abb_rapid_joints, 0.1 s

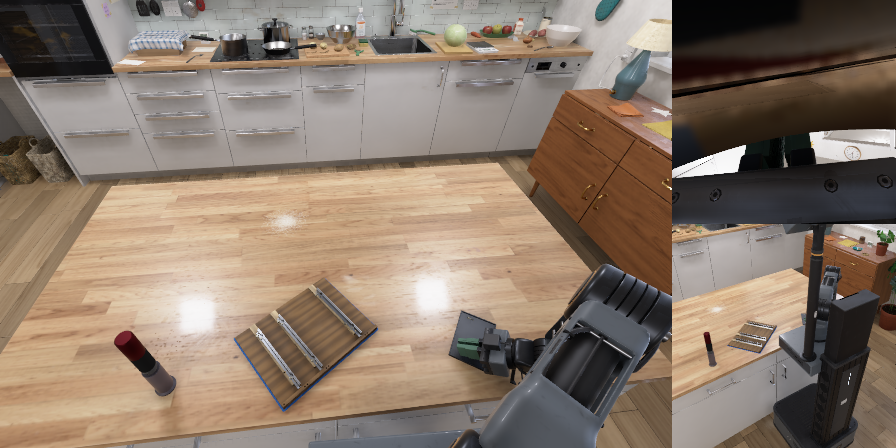R joints 53 69 96 61 67 14, 399 -194 26, 44 75 -49, -86 50 0, 6. Torso joints 555. Base. Camera 23 161 829, 73 -5 -68, -7 -100 0
MoveAbsJ [52.5,69.4,96.4,61.1,66.6,14.2], vmax, fine, tool0;
g_MoveTo 6.0;
Set_torso [555.4];
Set_base [0.0,0.0,0.0];

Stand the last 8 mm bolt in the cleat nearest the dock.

MoveAbsJ [52.7,67.5,98.0,60.8,66.8,14.5], vmax, fine, tool0;
g_MoveTo 0.0;
